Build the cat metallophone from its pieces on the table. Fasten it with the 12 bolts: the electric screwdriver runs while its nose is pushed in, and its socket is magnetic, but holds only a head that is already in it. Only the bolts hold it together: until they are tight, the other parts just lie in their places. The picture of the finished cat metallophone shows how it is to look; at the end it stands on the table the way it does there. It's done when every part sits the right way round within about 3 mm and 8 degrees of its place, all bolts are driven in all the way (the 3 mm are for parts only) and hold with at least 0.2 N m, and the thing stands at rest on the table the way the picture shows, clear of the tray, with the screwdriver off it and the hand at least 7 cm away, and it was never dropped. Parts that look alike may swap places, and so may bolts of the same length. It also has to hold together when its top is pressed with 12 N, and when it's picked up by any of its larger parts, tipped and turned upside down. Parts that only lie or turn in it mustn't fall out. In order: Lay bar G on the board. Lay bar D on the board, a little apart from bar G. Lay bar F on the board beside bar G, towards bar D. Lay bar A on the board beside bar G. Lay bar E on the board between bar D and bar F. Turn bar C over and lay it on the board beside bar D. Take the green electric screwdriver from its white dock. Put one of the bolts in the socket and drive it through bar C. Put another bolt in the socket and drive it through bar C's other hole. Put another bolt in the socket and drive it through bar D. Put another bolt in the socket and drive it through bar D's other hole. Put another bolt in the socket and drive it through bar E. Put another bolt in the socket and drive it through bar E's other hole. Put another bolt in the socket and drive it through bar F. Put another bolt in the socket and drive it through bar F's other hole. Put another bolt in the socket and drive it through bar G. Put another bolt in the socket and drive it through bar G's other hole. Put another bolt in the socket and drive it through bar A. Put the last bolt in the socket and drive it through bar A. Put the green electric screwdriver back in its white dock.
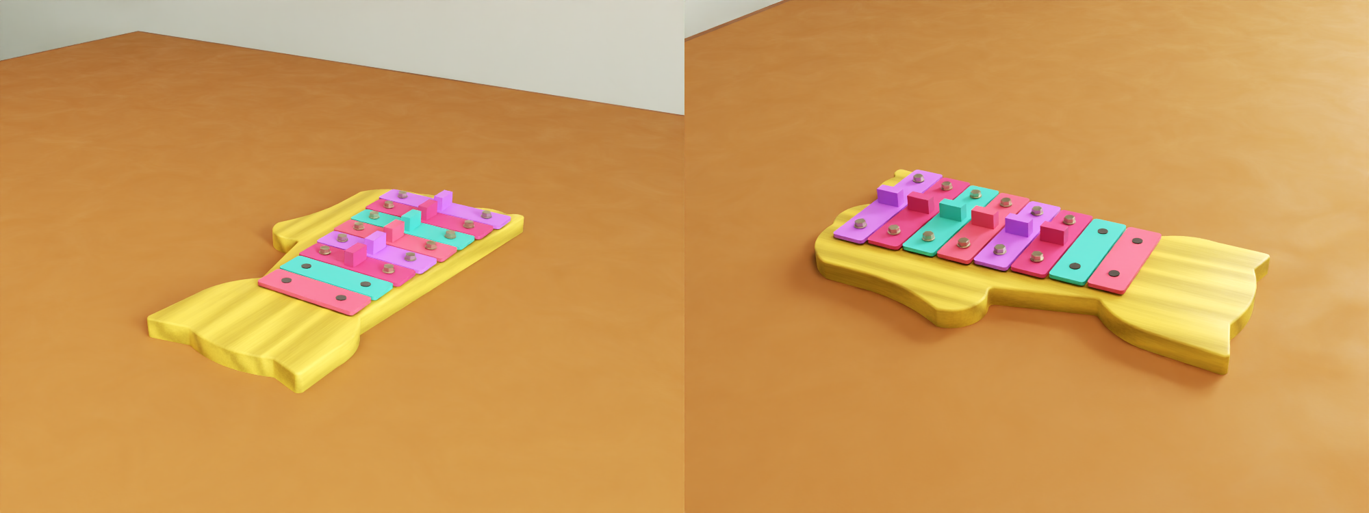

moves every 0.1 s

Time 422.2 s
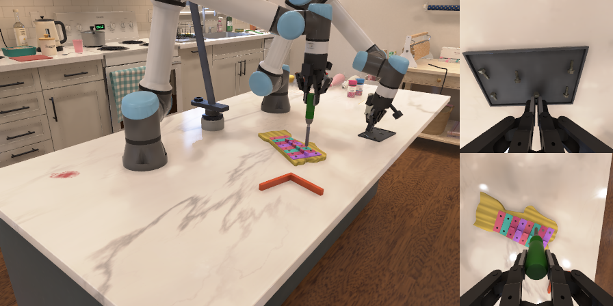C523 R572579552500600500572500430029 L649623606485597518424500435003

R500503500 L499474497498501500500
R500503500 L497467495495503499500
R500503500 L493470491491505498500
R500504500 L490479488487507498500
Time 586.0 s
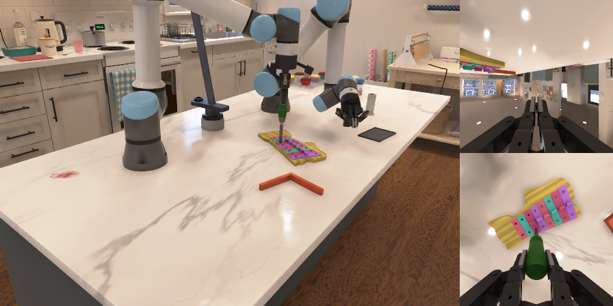C523 R549582565500600500489500401029 L618606569486533406599504487003

hold
hold
hold
hold
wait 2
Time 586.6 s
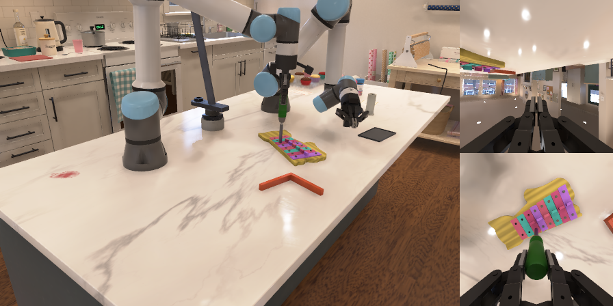C523 R549582565500600500489500401029 L618606569486532406599504487003

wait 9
R500501500
R499497500
R499494500
R499491500
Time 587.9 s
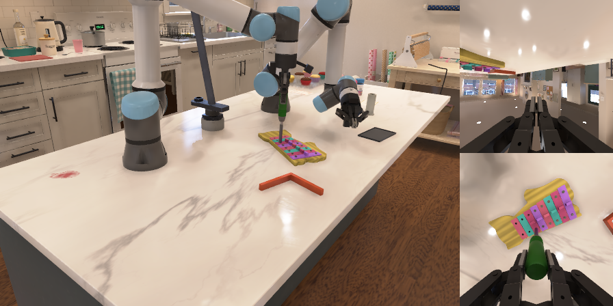C523 R549581565500600500489500401029 L618606569486532406599504487003

R500483501
R501475501
R505466500
R512458499
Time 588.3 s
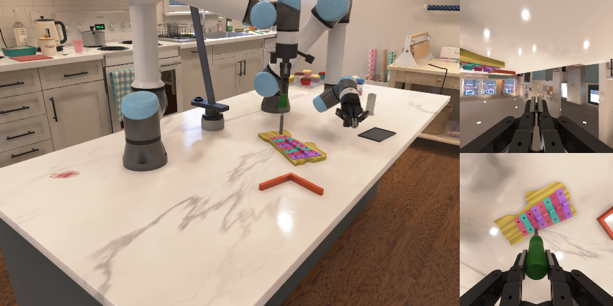C523 R550571565500600500489500401029 L618606569486532406599504487003

R526462500
R539471500500499501500
R548481500
R552489499
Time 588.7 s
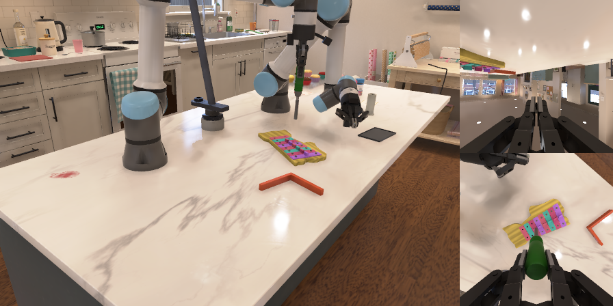C523 R562558565499600499490499401029 L618606569486532406599504487003

R552492499501499499500
R550491499 L500500500
R550490500500499499500
R551490500
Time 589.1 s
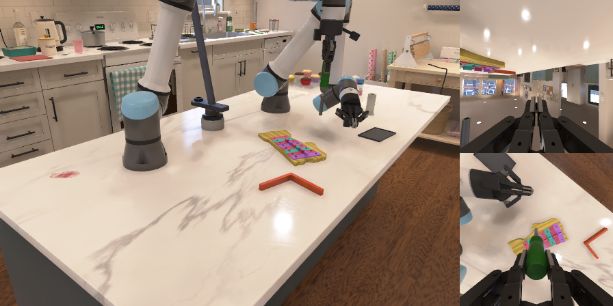C523 R588553565500600500491500400029 L618606569486532406599504487003

R552490499500499499500
R552491499
R549495500
R546500500500499500500
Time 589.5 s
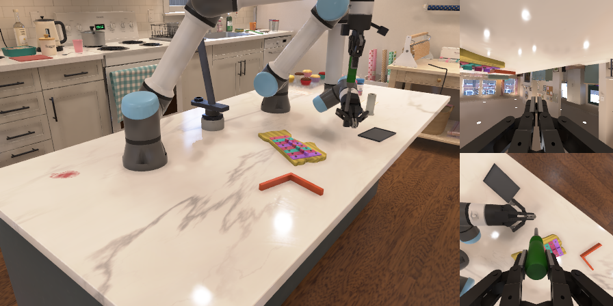C523 R608550565500600500492500400029 L618606569486532406599504487003

R531510500
R514520500
R504518500
R500512500500500499500 L500500500
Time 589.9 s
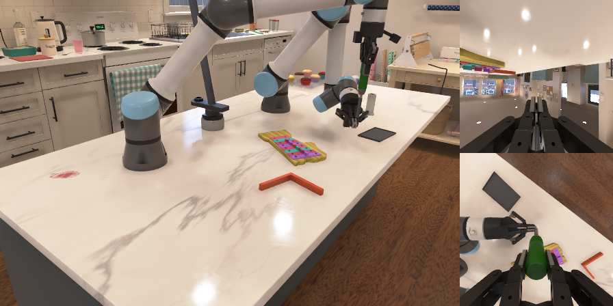C523 R619556565499600500493500400029 L618606569486532406599504487003

R500504501
R500500501
hold
hold
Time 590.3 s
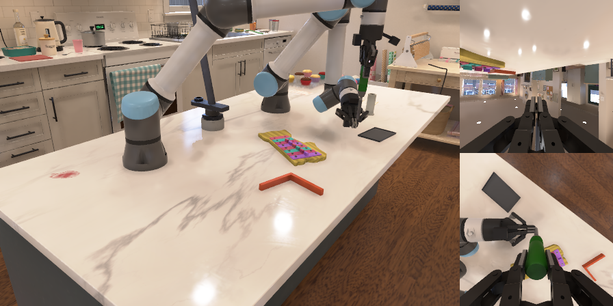C523 R619558565500600500493500400029 L618606569486532406599504487003

hold
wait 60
R498501500500503500500
R496502499500506500500
R496503499500507500500
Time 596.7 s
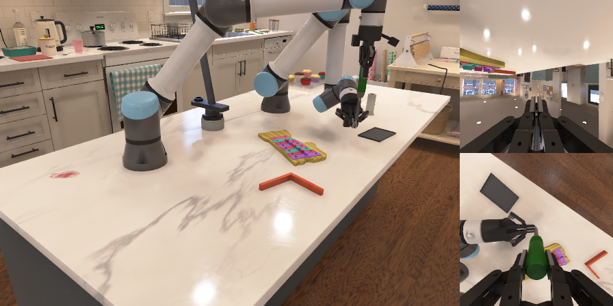C523 R618558565500600500487500401029 L618606569486532406599504487003

R498503500500507500500
R499503500500505500500
R499503500
R500502501
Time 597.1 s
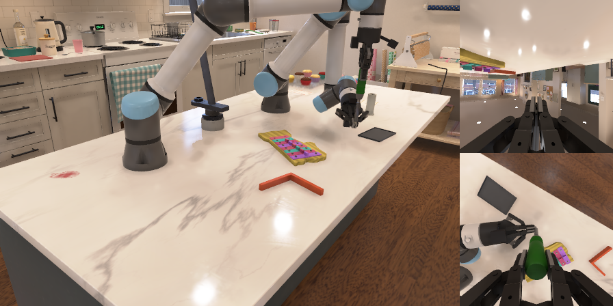C523 R617560565500600500481500402029 L618606569486532406599504487003

R500501502
hold
R500501500
hold
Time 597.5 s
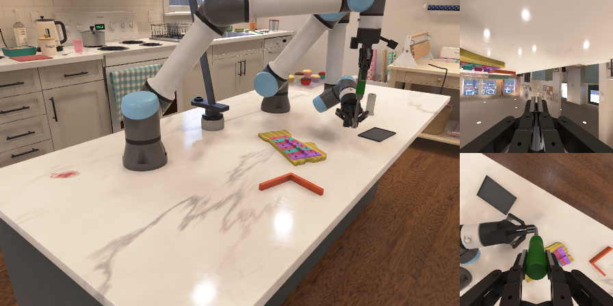C523 R617561566500600500481500402029 L618606569486532406599504487003

R501501500
hold
R500500500
hold
